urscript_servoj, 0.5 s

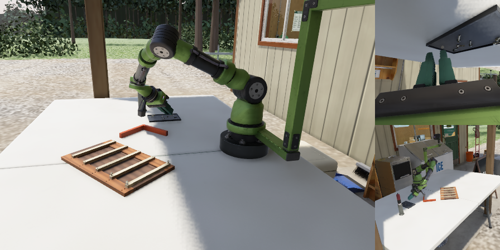R joints -6 60 -58 102 -14 61 72, 214 -341 50, -62 -41 -66, 68 -70 -20, 12. Camera 393 787 382, -22 -92 -33, -97 22 2
servoj([-0.0997, 1.0529, -1.0129, 1.7884, -0.2473, 1.0624, 1.2645])
rq_move(222)

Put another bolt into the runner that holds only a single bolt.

servoj([-0.0169, 1.1517, -1.0611, 1.7912, -0.1309, 0.9395, 1.4628])
